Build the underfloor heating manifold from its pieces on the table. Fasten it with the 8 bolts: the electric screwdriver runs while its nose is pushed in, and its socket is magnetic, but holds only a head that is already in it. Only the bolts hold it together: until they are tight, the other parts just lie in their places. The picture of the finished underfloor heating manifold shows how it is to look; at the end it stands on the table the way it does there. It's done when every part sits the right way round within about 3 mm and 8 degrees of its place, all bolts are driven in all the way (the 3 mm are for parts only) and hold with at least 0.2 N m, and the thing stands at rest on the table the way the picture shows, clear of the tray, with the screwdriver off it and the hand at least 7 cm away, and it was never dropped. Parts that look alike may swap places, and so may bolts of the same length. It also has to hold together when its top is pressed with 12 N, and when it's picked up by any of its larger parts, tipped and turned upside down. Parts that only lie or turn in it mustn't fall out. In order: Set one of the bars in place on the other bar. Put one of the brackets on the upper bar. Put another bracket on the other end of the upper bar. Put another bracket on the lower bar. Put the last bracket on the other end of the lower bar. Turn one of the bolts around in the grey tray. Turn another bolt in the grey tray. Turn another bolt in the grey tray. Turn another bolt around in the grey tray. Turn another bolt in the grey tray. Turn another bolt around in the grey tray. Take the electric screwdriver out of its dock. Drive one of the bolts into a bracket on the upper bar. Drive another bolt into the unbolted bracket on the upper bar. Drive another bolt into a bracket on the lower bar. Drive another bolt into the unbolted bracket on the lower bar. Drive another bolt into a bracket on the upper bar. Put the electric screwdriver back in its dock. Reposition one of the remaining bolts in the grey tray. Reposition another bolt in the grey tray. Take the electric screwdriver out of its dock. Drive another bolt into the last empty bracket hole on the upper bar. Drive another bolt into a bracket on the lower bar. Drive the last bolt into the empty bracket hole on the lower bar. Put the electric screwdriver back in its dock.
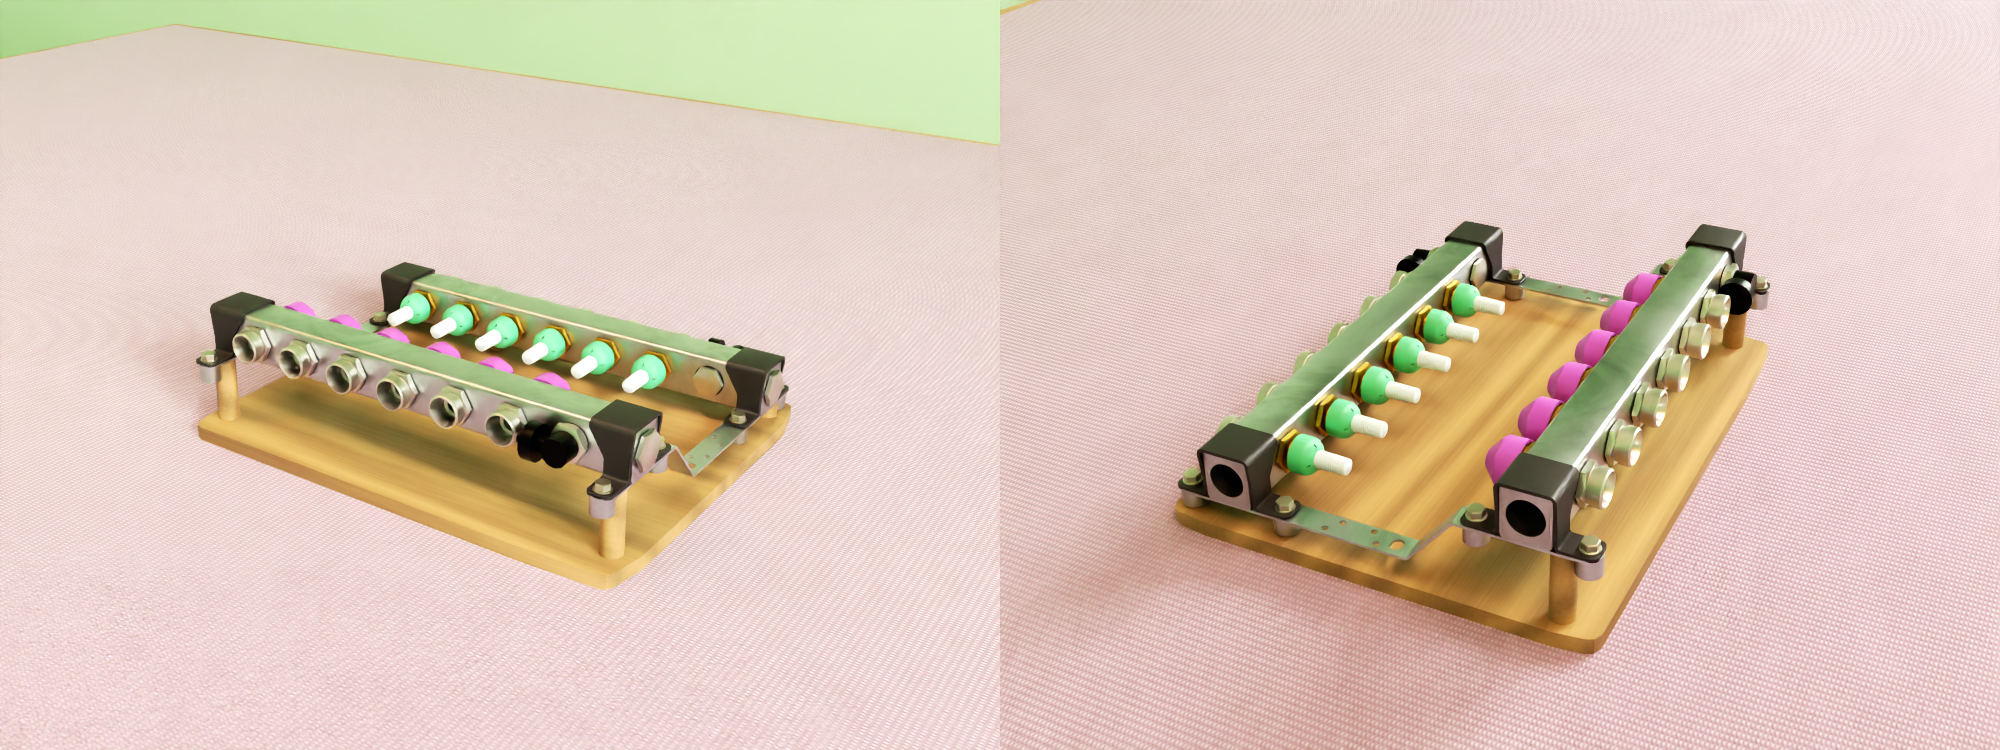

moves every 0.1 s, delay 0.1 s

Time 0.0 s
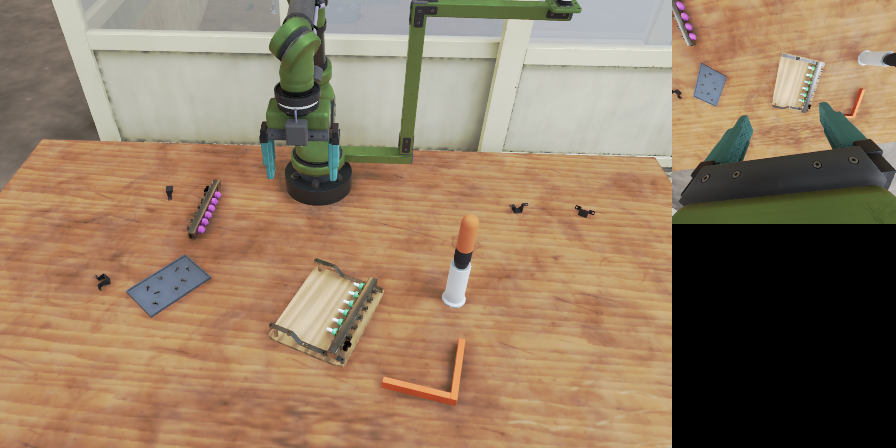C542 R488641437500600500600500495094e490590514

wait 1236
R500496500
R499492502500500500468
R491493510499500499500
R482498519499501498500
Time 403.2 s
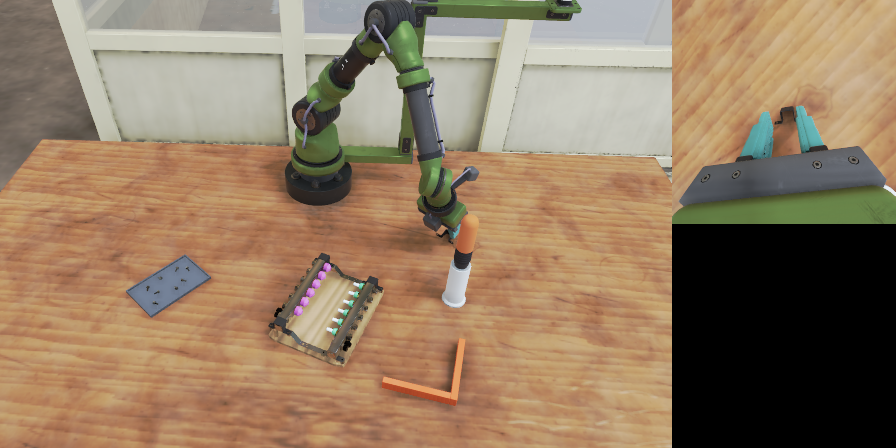C542 R565713480514596526574507433034e526600508

R499499498476500522500
R499499498476500521500
R499498498476499522500
R498498498475499522500
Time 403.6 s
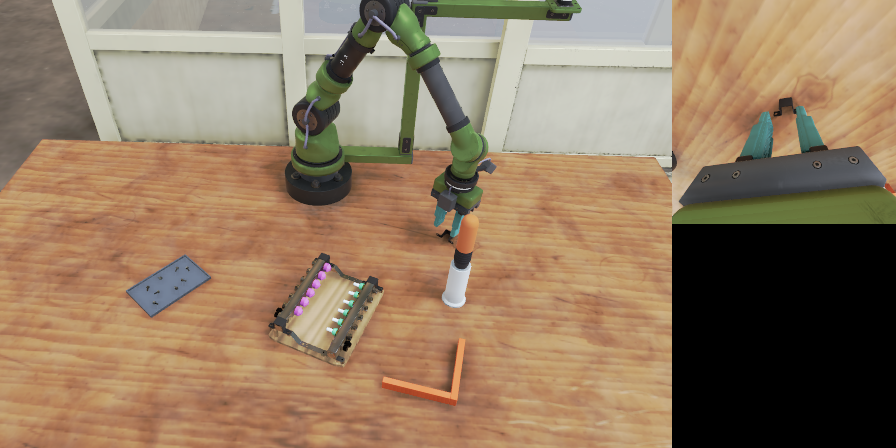C542 R564712480486599496573507432034e527600510

R498497497473499522500
R498497496470499524500
R499496496470499523500e535534483
R500497497474498519500e532536483
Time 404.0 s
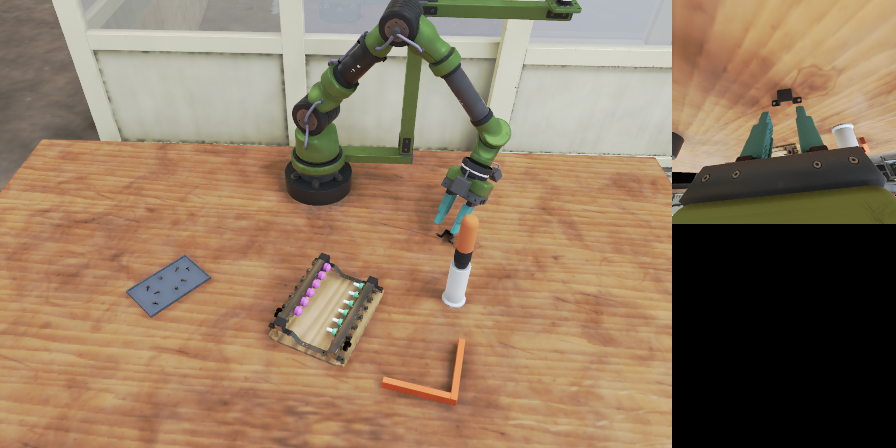C542 R564711479452575455572504431034e539610506

R501500499480498514500e526532487
R500504500488499509500e518524492
R499505499494500505500
R499503499
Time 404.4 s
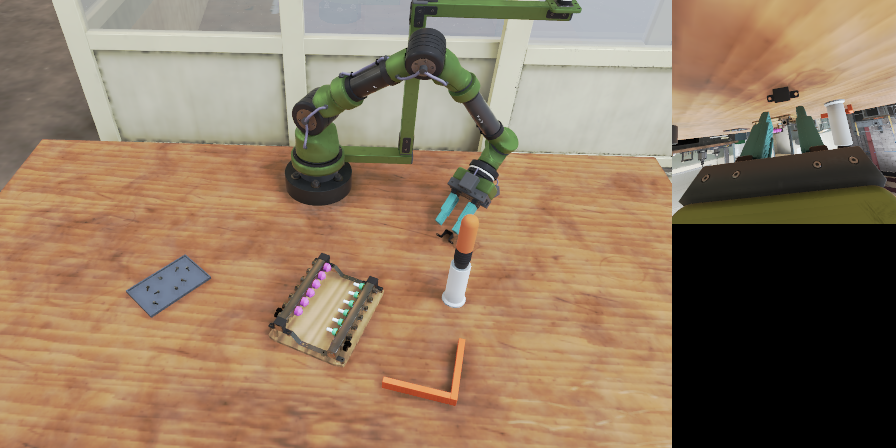C542 R564712479444558441573500431034e547620502

hold
hold
hold
R500500500
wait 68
Re500502497
R501502500
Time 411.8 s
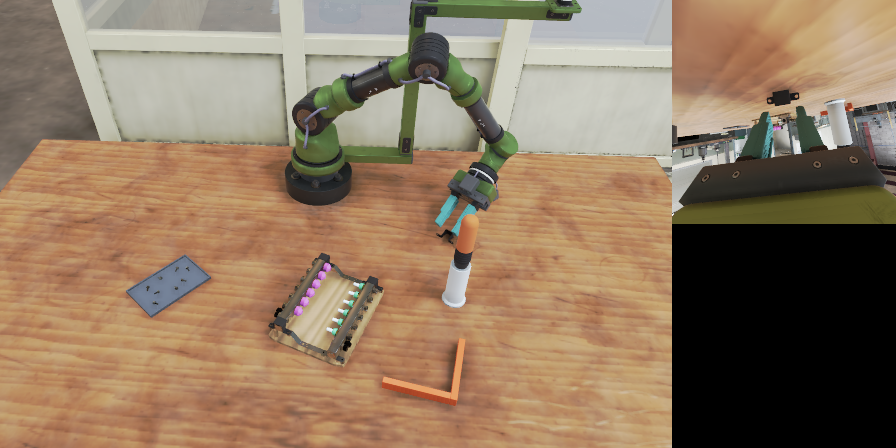C542 R564712479443557440573500431034e547621502

R501505499e501506493
R501507498
R501509498499499500500e502509492
R501508499
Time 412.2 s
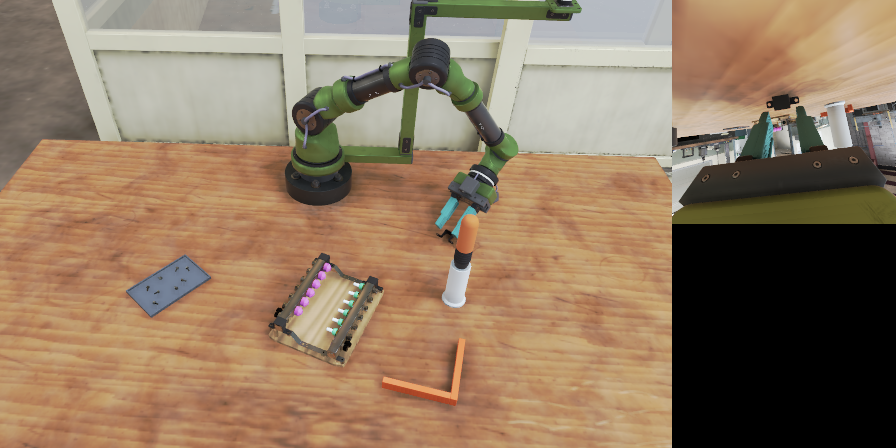C542 R564715479443556440573500432034e548624499

R500505499500500500500e500507492
R500503500
R500502499e499504493
R500501500
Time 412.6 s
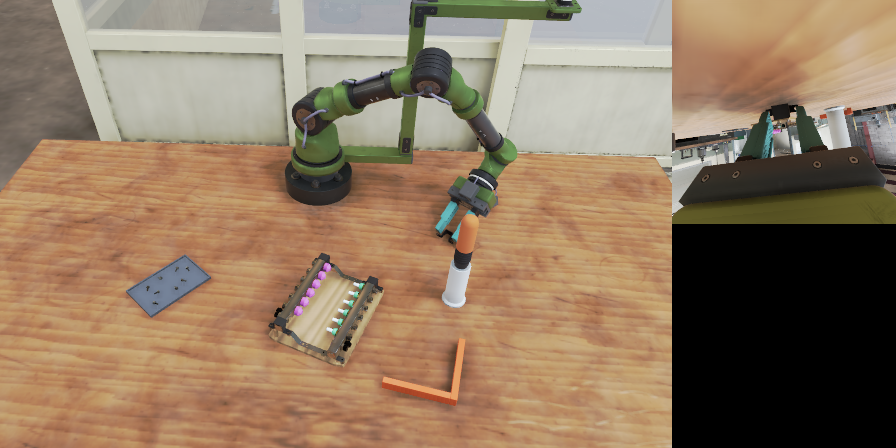C542 R564716478443556440573500432034e548626496

hold
hold
R500501500500500500475
hold
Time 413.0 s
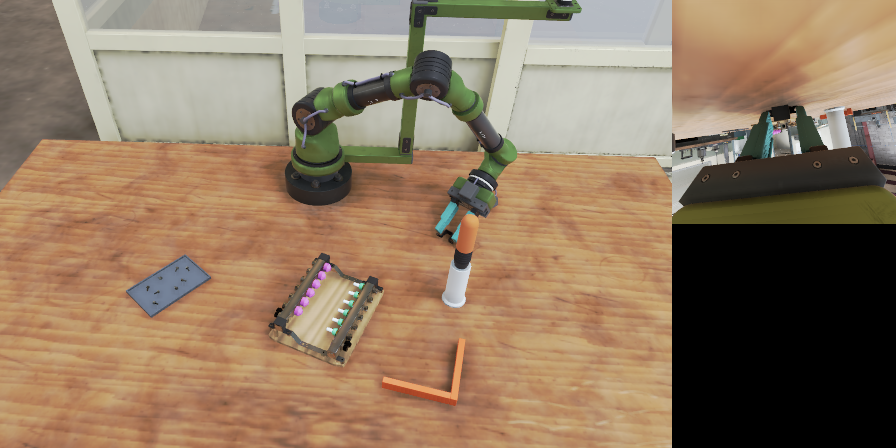C542 R564717478443556440573500432034e548626496

R500500500
hold
hold
hold
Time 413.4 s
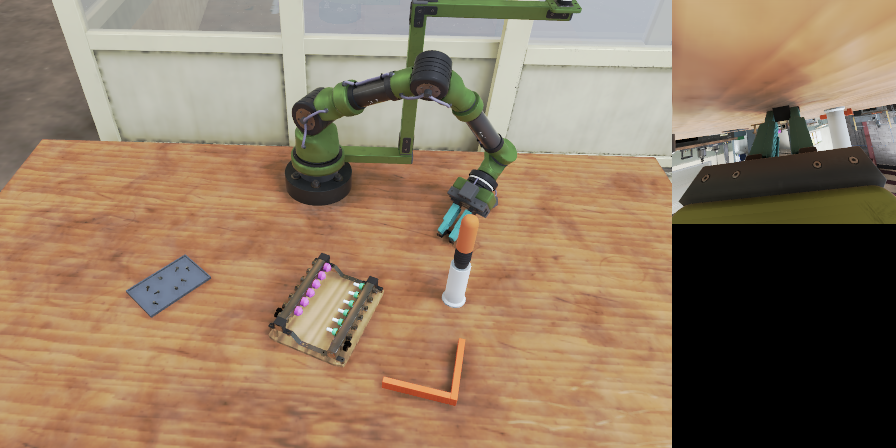C542 R564717478443556440573500432019e548626496

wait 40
R500496500
R499491500e495495497
R498481498501500500500
R497471496502500501500
R494463492505501501500
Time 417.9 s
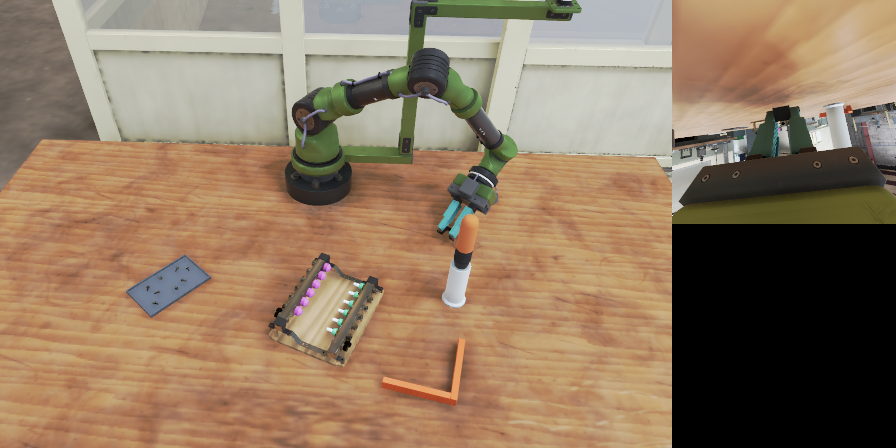C542 R564711478444557440573501432019e544621496

R489458487508502501500
R483459481511503501500
R479463477513503501500e460473495
R476468473515502500500
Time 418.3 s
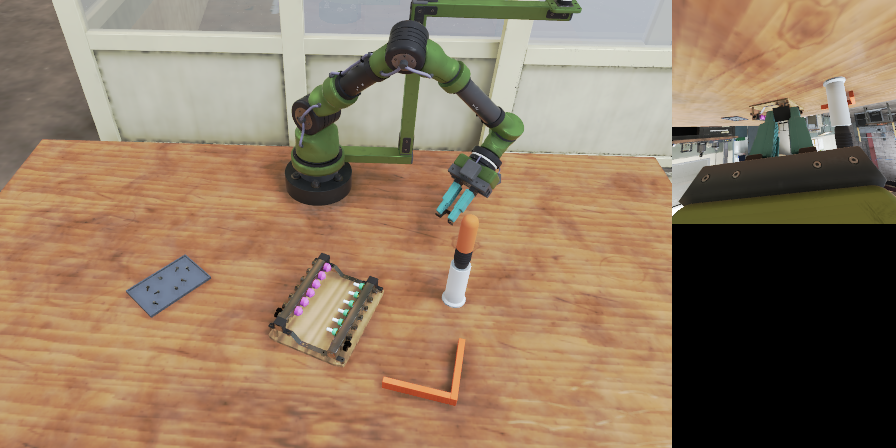C542 R558694471442564450571511431019e529608496

R475471472516502499500
R474475470517502497500
R472478468517502496500
R470482466517501495500
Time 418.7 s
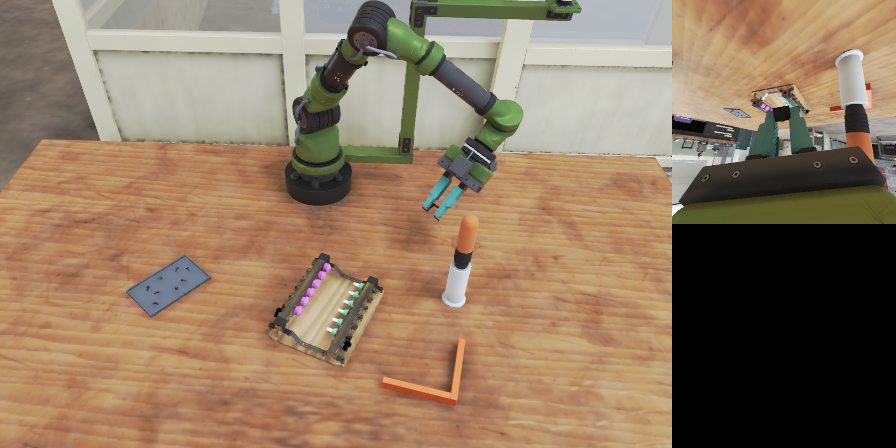C542 R546681457443577471570527434019e513600495

R470484464517501494500
R470488463517500493500
R470491463517499492500
R471495464516499490500
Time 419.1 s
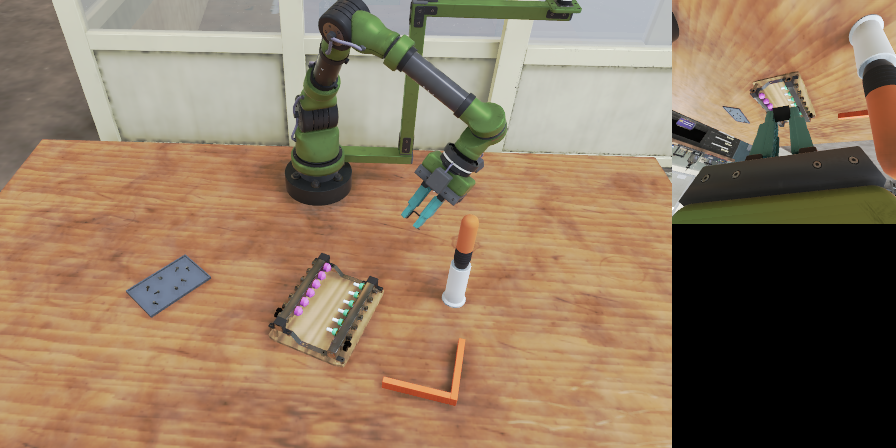C542 R533675441452588493573535442019e503600492

R472496464514499488500
R471500464513499487500e478513477
R470505463512498487500
R471511463510498486500
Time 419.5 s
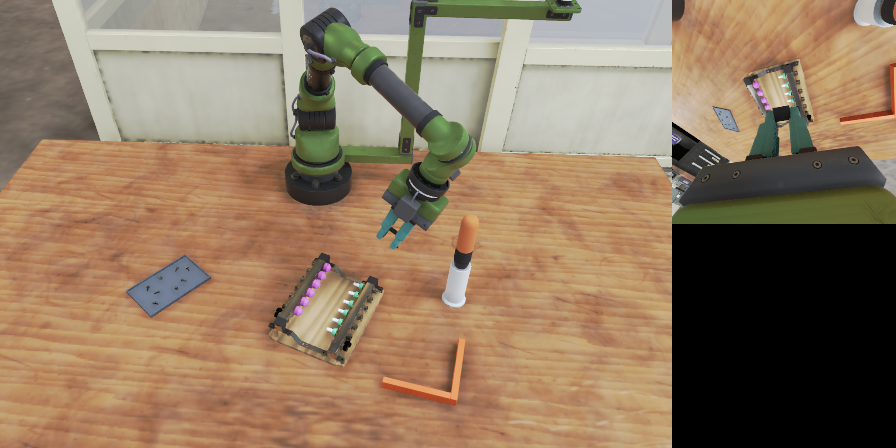C542 R522675428467594509579532448019e494605482

R473515464508498485500
R474520465507498485500
R475524465505498485500
R477527467503498486500
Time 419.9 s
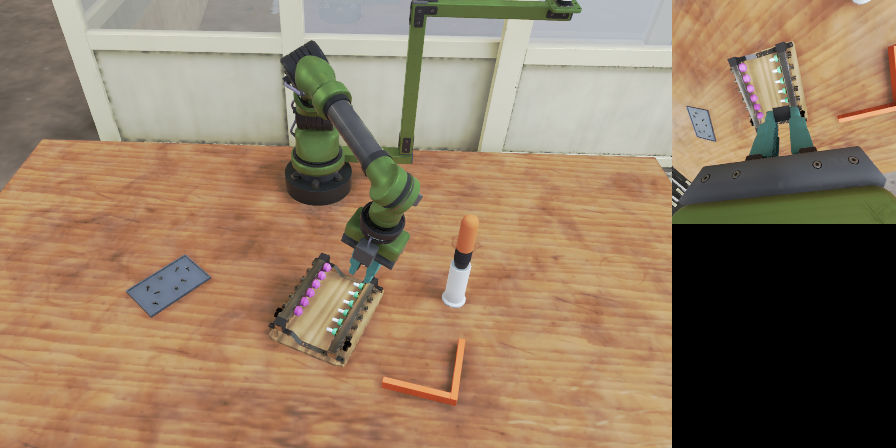C542 R509683410491597521587518455019e486617470

R479530470502498486500
R483534475501499488500
R486537480500499491500
R490535486500499494500
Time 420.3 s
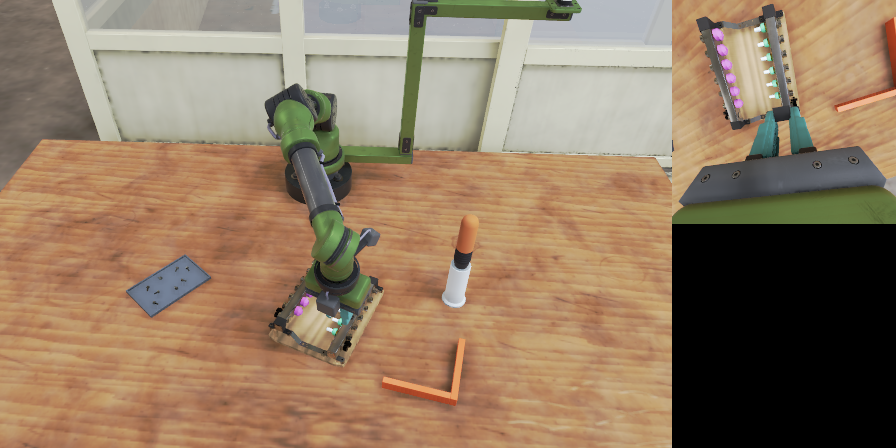C542 R502695400506597523590505456019e481631461

R494531491500500496500
R497523495e494516494
R500515498
R501507499
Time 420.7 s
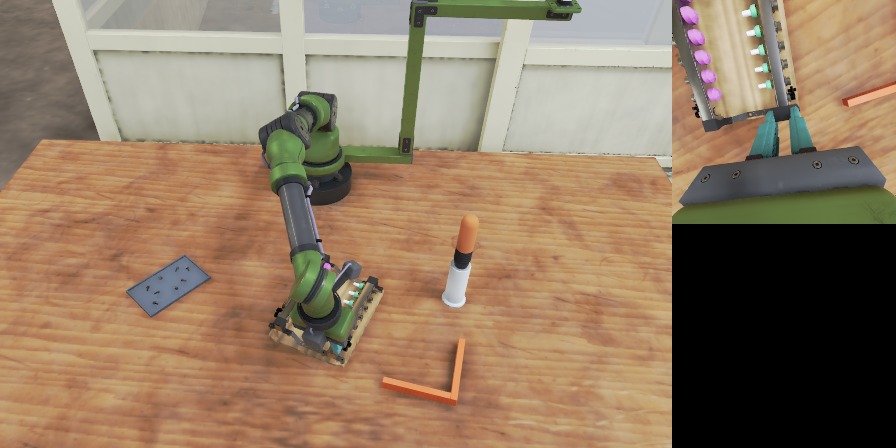C542 R499707397511597523590500457019e478638459

hold
hold
R500500500
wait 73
R500501500
R500503500
